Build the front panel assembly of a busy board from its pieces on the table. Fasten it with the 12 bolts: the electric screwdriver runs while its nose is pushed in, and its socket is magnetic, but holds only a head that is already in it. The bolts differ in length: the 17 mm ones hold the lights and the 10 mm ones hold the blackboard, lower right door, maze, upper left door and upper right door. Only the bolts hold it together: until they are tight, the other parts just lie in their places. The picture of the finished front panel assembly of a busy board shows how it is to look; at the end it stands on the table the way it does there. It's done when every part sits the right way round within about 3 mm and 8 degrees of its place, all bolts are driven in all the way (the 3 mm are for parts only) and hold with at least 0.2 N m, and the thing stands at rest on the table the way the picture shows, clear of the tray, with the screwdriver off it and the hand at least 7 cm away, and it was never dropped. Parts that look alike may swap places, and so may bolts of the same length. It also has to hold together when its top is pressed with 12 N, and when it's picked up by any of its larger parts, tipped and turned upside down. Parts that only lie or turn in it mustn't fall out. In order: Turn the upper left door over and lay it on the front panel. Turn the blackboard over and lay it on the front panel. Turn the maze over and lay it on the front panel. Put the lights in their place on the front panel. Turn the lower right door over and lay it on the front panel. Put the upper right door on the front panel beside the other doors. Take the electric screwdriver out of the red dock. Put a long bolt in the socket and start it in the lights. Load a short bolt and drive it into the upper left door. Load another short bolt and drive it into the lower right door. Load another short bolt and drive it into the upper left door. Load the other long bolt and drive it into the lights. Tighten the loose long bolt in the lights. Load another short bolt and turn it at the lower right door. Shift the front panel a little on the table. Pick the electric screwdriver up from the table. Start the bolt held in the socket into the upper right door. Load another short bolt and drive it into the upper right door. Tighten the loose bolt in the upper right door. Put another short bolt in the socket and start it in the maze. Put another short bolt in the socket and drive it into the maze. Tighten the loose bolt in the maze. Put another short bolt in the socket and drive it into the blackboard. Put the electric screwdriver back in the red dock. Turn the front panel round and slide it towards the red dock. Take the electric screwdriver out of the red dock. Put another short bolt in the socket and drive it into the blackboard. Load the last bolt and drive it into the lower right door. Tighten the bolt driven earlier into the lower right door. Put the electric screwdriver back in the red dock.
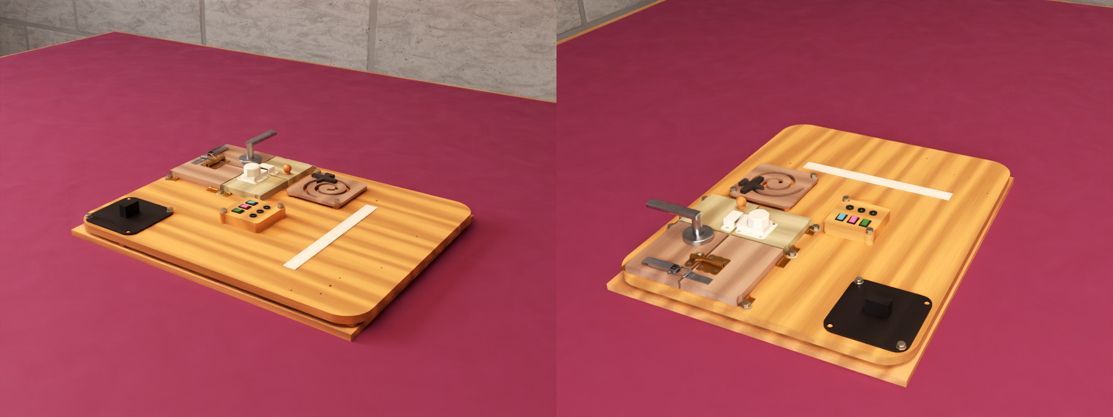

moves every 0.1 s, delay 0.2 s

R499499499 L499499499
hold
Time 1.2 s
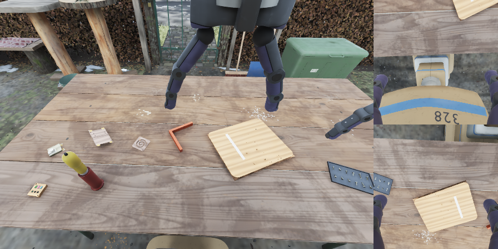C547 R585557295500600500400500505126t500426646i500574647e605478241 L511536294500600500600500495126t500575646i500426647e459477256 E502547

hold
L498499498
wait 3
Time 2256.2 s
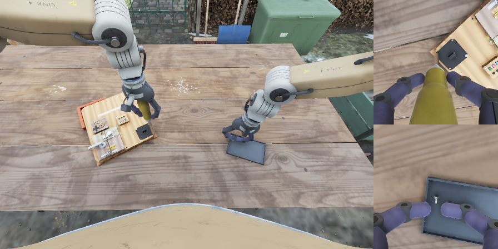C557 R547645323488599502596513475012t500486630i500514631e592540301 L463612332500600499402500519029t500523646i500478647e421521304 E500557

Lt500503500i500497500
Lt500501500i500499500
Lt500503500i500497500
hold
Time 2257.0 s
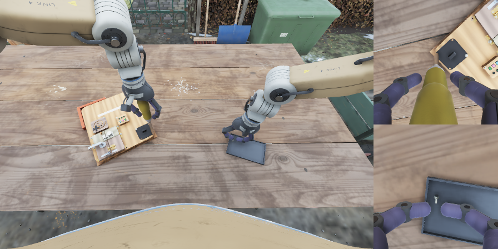C557 R547645323487599502596513475012t500486630i500514631e592540301 L463612332500600499402500519038t500528646i500473647e421521304 E500557

Lt500498500i500502500
Lt500494500i500505500
Li500505500
Lt500494500i500505500
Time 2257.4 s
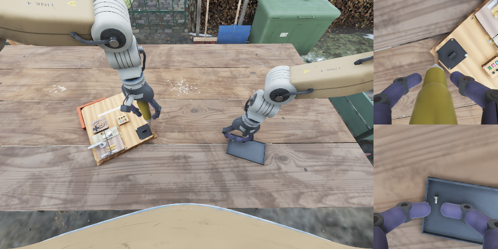C557 R547645323488599502596513475012t500486630i500514631e592540301 L463612332500600499402500519038t500528646i500473647e421521304 E500557

Lt500494500i500505500
Lt500497500i500506500
Lt500492497i500512496
L500500499t500480491i500529487
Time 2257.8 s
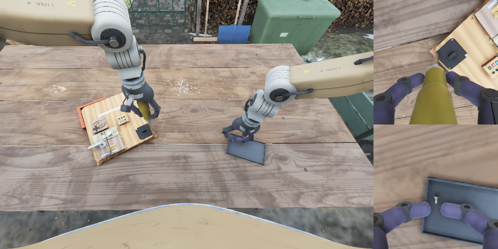C557 R547645323487599502596513475012t500486630i500514631e592540301 L463612332500600499402500519027t500521647i500478647e421521304 E500557

Lt500470484i500542475
Lt500469483i500543473
Lt500468483i500544473
hold
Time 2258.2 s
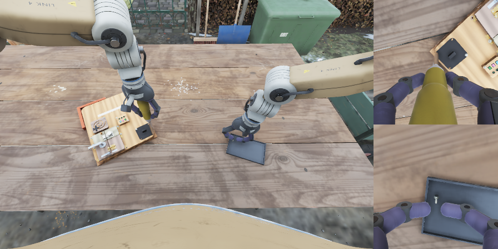C557 R547645323488599502596513475012t500486630i500514631e592540301 L463612332500600499402500519022t500519646i500480646e421521304 E500557

hold
hold
hold
hold
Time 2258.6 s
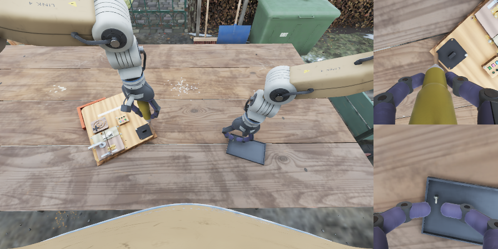C557 R547645323488599502596513475012t500486630i500514631e592540301 L463612332500600499402500519022t500519646i500480646e421521304 E500557

hold
hold
hold
hold
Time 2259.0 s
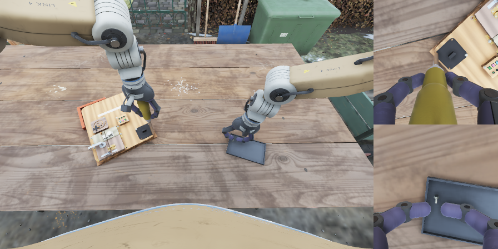C557 R547645323488599502596513475012t500486630i500514631e592540301 L463612332500600499402500519022t500519646i500480646e421521304 E500557

hold
hold
hold
hold
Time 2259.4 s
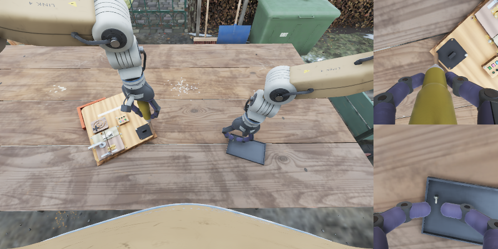C557 R547645323488599502596513475012t500486630i500514631e592540301 L463612332500600499402500519022t500519646i500480646e421521304 E500557

hold
hold
hold
hold
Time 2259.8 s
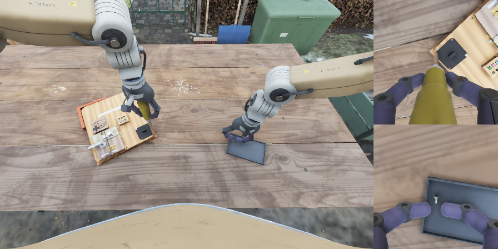C557 R547645323488599502596513475012t500486630i500514631e592540301 L463612332500600499402500519022t500519646i500480646e421521304 E500557

hold
hold
hold
hold
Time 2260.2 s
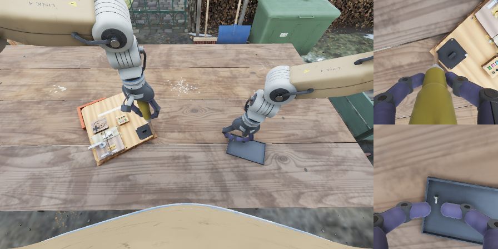C557 R547645323488599502596513475012t500486630i500514631e592540301 L463612332500600499402500519022t500519646i500480646e421521304 E500557

hold
hold
hold
hold
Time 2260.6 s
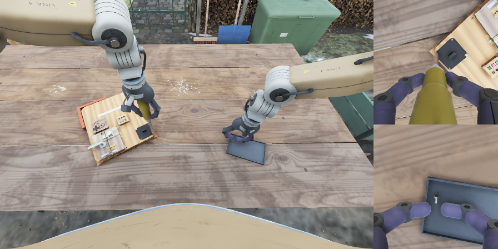C557 R547645323488599502596513475012t500486630i500514631e592540301 L463612332500600499402500519022t500519646i500480646e421521304 E500557

hold
hold
hold
hold
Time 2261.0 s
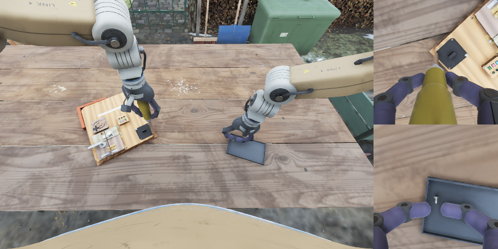C557 R547645323488599502596513475012t500486630i500514631e592540301 L463612332500600499402500519022t500519646i500480646e421521304 E500557

L500501498
L500504498
L499506498
L499507499
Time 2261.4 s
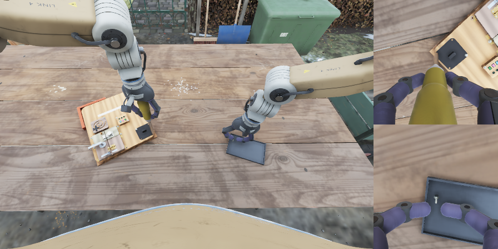C557 R547645323488599502596513475012t500486630i500514631e592540301 L463612332500600499402500519022t500519646i500480646e421522304 E500557

L499508498
L499510498t500469484i500544473
L498511498t500469483
hold
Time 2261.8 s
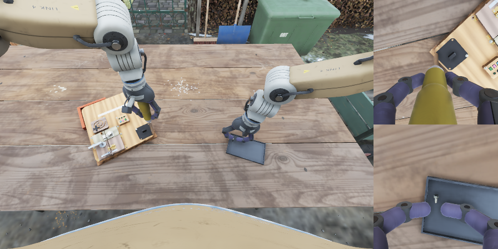C557 R547645324487599502596513475012t500486630i500514631e592540301 L463613332500600500402500519022t500519646i500480646e421523305 E500557

L498512498
hold
hold
L498512498
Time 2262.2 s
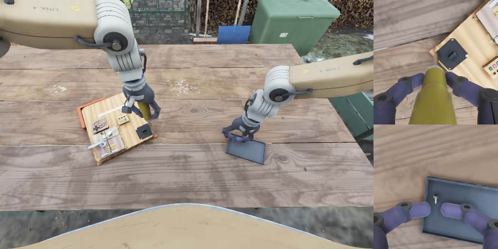C557 R547645324487599502596513475012t500486630i500514631e592540301 L463613333500600500402500519022t500518645i500480646e421523305 E500557

hold
L498512497
hold
hold
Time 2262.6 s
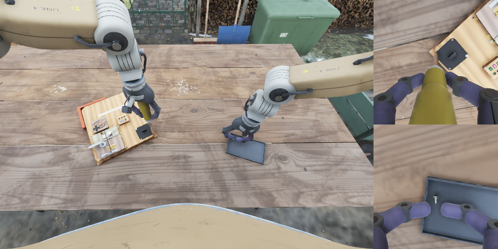C557 R547645324487599502596513475012t500486630i500514631e592540301 L463613333500600500402500519022t500518645i500480646e421523305 E500557

L498513498
hold
L498512497
hold
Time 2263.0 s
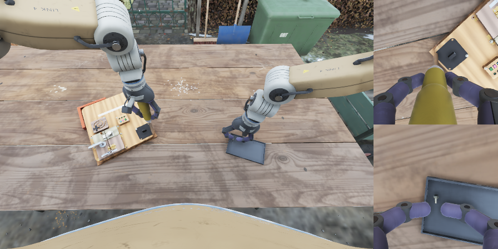C557 R547645324487599502596513475012t500486630i500514631e592540301 L463614333500600500402500519022t500518645i500480646e421523306 E500557

hold
hold
L499513498
hold
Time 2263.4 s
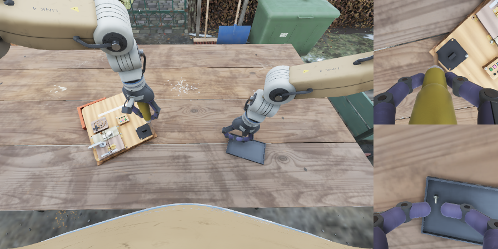C557 R547645324487599502596513475012t500486630i500514631e592540301 L463614333500600500402500519022t500518645i500480646e421523305 E500557

hold
L498512497
hold
hold
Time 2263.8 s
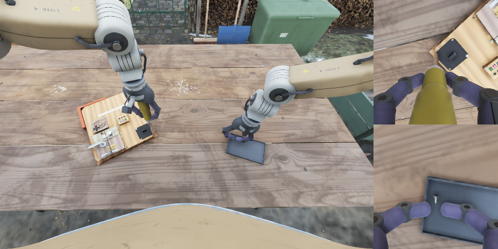C557 R547645324487599502596513475012t500486630i500514631e592540301 L463614333500600500402500519022t500518645i500480646e421523306 E500557

hold
hold
hold
hold
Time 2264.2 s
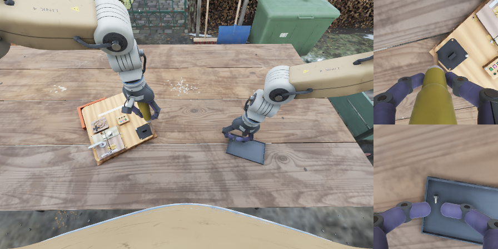C557 R547645324487599502596513475012t500486630i500514631e592540301 L463614333500600500402500519022t500518645i500480646e421523305 E500557

Le494548504
hold
hold
hold
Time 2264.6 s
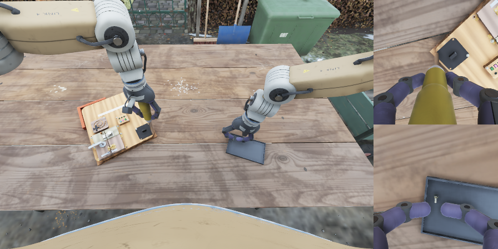C557 R547645324487599502596513475012t500486630i500514631e592540301 L463613333500600500402500519022t500519645i500481646e420529306 E500557

hold
hold
L498513498
hold
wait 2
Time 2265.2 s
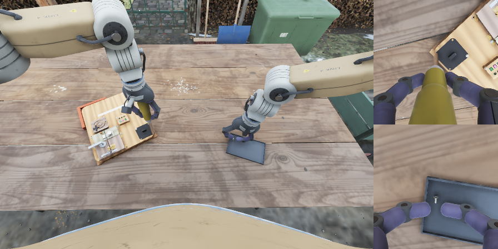C557 R547645324487599502596513475012t500486630i500514631e592540301 L463613333500600500402500519022t500519645i500480646e419533306 E500557

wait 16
L498512497
L499504498e501499500
Re498500500 L499497498e502490500
L499495498
hold
